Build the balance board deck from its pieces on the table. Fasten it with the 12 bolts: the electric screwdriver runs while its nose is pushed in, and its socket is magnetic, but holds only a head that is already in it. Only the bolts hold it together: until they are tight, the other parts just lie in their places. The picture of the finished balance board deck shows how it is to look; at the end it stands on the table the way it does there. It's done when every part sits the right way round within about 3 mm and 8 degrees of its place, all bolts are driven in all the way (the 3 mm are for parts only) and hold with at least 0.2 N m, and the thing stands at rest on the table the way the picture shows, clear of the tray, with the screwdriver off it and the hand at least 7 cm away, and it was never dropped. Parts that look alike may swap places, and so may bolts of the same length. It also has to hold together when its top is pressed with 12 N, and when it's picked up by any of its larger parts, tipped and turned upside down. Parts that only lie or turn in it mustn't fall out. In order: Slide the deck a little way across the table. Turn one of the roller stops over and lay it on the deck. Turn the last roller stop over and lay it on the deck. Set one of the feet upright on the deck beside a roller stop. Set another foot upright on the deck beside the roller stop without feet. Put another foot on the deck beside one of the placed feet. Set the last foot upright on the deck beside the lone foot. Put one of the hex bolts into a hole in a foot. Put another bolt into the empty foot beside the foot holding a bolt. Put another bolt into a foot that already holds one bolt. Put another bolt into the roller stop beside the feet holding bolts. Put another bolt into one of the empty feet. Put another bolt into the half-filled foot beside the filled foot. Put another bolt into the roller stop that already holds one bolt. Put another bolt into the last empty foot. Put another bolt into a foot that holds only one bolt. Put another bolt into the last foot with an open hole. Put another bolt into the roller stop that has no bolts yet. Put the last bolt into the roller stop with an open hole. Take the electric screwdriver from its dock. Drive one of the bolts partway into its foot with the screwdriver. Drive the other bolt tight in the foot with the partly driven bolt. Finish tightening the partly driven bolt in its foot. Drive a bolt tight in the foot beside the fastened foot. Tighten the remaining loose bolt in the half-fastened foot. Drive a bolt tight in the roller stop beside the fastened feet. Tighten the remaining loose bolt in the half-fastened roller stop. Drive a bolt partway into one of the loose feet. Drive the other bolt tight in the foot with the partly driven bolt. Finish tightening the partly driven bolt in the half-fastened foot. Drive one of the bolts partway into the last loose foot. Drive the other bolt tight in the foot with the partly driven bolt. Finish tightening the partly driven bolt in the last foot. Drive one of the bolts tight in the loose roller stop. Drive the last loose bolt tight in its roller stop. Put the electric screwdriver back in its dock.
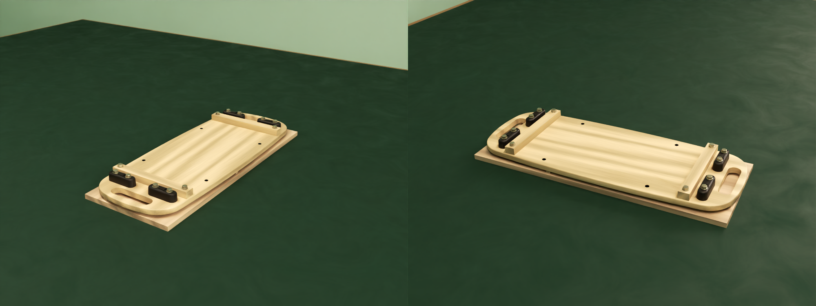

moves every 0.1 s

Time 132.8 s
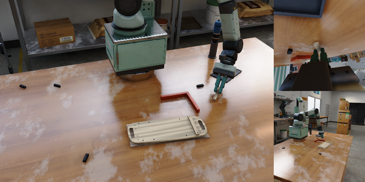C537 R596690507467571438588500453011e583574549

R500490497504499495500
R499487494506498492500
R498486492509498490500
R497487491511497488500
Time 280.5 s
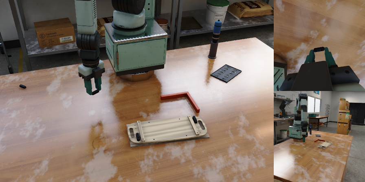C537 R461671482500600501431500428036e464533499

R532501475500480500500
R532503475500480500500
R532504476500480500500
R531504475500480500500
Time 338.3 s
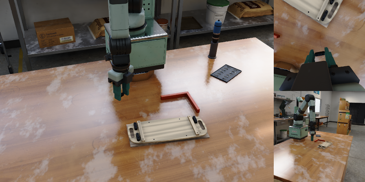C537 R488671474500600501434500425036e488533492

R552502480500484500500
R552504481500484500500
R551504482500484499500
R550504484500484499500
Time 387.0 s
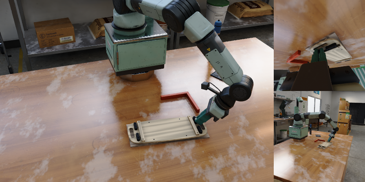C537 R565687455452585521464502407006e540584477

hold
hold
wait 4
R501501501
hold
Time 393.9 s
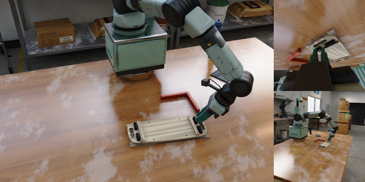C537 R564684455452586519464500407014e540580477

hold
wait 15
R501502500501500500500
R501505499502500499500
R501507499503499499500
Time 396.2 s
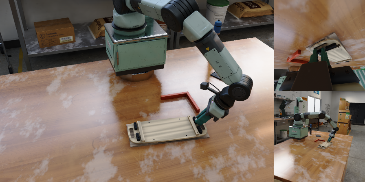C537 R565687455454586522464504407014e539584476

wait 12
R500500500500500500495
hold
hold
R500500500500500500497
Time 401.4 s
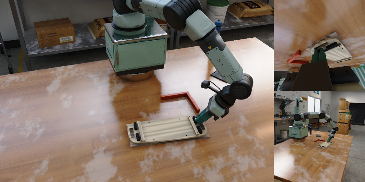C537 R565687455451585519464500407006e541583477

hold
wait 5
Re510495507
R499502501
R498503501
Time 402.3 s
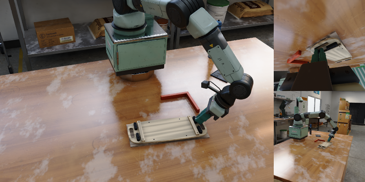C537 R565687456452585519464500407006e544582479

hold
R498502500
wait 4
R499501500
R500501500500500500511
hold
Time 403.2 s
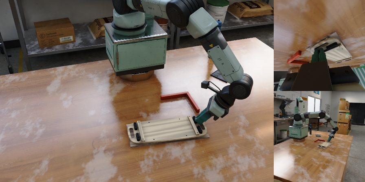C537 R565687456452586519464500407006e543582479

hold
hold
hold
R500499500
hold
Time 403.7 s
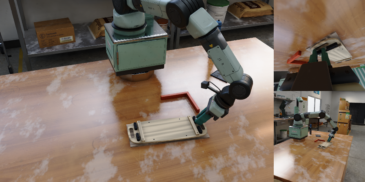C537 R565687456452586519464500407017e543582479

hold
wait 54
R500498500
R500496500
R501492502501499500500
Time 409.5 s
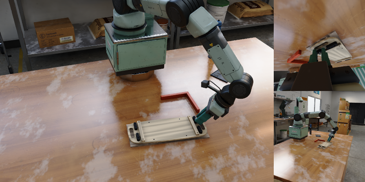C537 R565686456452586519464500407017e543581479

R502490504502497500495
R505487509504494499500
R507485514507492498500
R510483518509489496500
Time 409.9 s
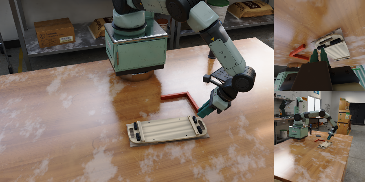C537 R567681460452585520472507404012e543577480

R511485522511487496500
R512487525512486495500
R512490527513485495500
R512490527512485495500
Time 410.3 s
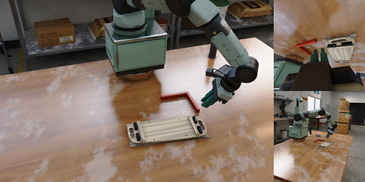C537 R572676470454585525494525403012e543573481

R513489528512485495500
R513490527512485495500
R513493528512485495500
R513494528512485495500
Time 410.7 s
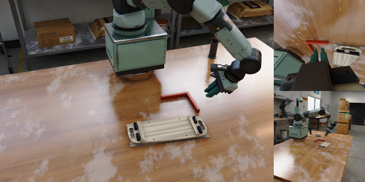C537 R577672482454584529516540410012e544571483

R513495526512486494500
R515495526513485494500
R516496526513485494500
R516497528513485494500
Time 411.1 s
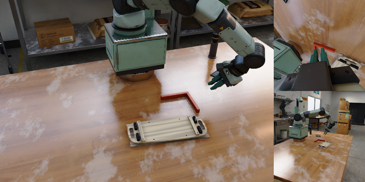C537 R584670492454582534539553424012e545572483

R514498527512486493500
R513499526512486493500e503509499
R513498526512486493500
R513498527512486493500
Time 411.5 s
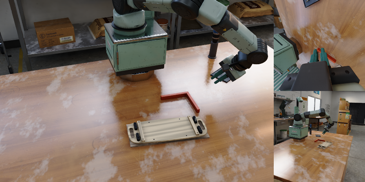C537 R589669503455580539558559444012e548576484

R512498527512486493500
R512499526512486493500
R512500525512486493500
R512501525512486492500
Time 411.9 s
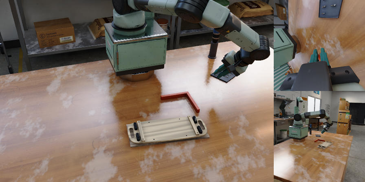C537 R594669513455578543571561465012e551580485

R512503526512486492500
R512504527513486492500
R511503527512486492500
R512503526512486491500
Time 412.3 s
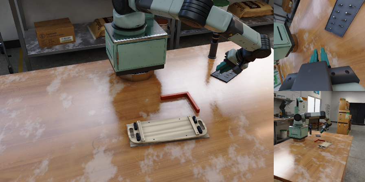C537 R599670525455576547584554494012e554586487

R513503526512487491500
R514505527513487492500
R515506527512487492500
R516507527512487491500
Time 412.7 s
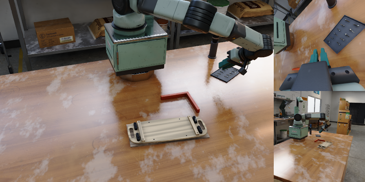C537 R605672536454572551588543519012e559593490

R516507526512487491500
R514509526513487491500
R514510527513487490500
R513511526512488490500e510524514
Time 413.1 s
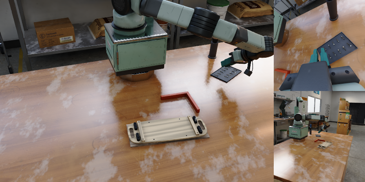C537 R610675545454569555588528539012e565601496

R513511527512488490500
R511512526512488491500
R511513523511489492500
R509514518509492493500
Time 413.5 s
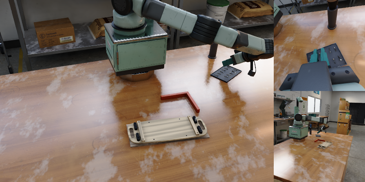C537 R615680555453566559582509556012e570611503

R507515515507494495500
R504513509504496497500
R502510505502498498500
R500507501
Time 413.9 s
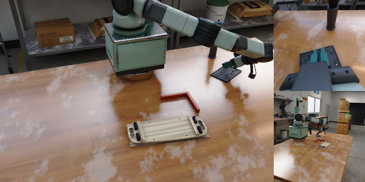C537 R617685560452564560578500562012e572616508

R500504500
R500502500
hold
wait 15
R500502500
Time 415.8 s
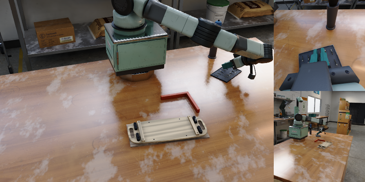C537 R617686560453564560579500562012e572617508

R500505499
R499507499
R499507499
R500506500
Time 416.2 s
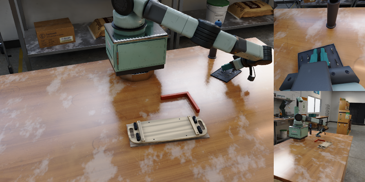C537 R617689559453564560579500562012e572618509

R500505500
hold
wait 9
R500500500500500500496
hold
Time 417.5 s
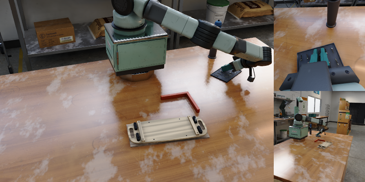C537 R617690559453564560579500562012e572619510

hold
hold
R500500500500500500497
hold
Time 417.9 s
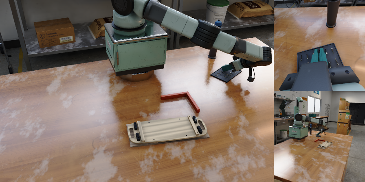C537 R617690559453564560579500562007e572619510

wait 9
R500499500
R500497499
R499493497499500500500
R499489495498501501500
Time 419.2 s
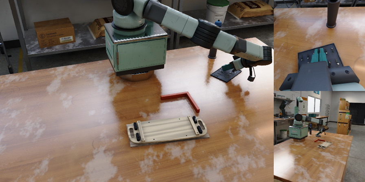C537 R617688559453565560579500562006e572618509

R496486490495502501500
R493482484492504502500
R489481477489505502500
R486482470486507503500
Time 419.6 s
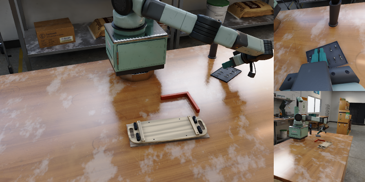C537 R614681553454570555582509557006e569609502

R483485464484508503500e482468474
R481485462483509504500
R481486463482509503500
R483488463482510503500
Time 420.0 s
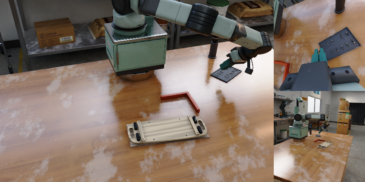C537 R607675538457579543587525543006e561595492

R483490461483510503500
R483491460483510502500
R482492461483510502500
R483493460483511502500e483474491
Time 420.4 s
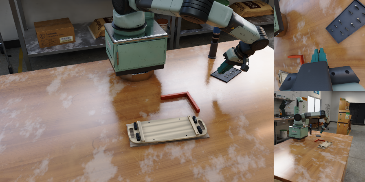C537 R600672524459586530591534525006e554581487

R484494461484511501500
R484494460484512501500
R483495461484512501500
R483497462483511501500
